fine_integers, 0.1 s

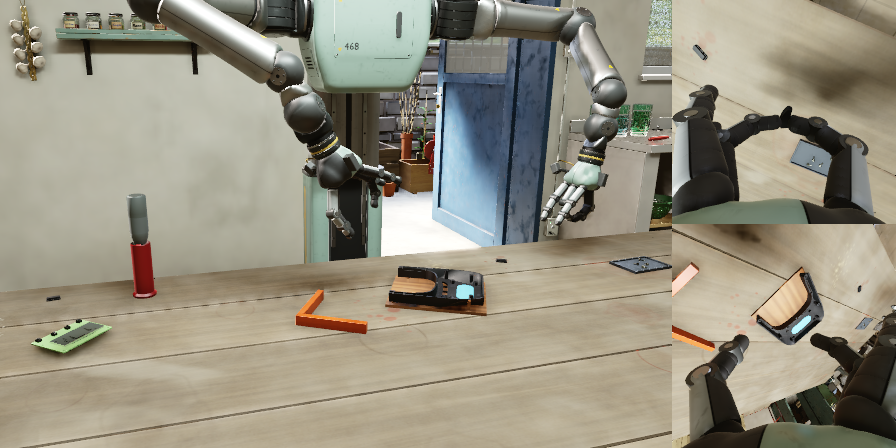R 439 -125 935, 0 50 -87, -47 76 44, 71, tips 0 -51 145, 23 103 129, 0 37 139, -23 103 129. L 323 460 849, 0 -23 -97, -28 93 -22, 6, tips 0 13 129, 23 -79 145, 0 -10 131, -23 -84 143. Base. Camera 1482 -482 1211, -93 27 -26, 28 96 0
43921,-12513,93468,-7145,28328,7540,7114,0,-5140,14522,2303,10273,12893,0,3744,13946,-2303,10275,12891,32283,45977,84891,4320,-30567,3622,615,0,1335,12933,2303,-7899,14481,0,-1050,13087,-2303,-8440,14254,0,0,0

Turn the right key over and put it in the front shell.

43949,-11578,93364,-8549,26607,9110,5451,0,-4240,14022,2303,10300,12868,0,2744,13046,-2303,10300,12868,33614,41487,85837,4374,-29979,5945,0,0,644,12523,2303,-7864,14477,0,38,12475,-2303,-8306,14321,-1,-1,0
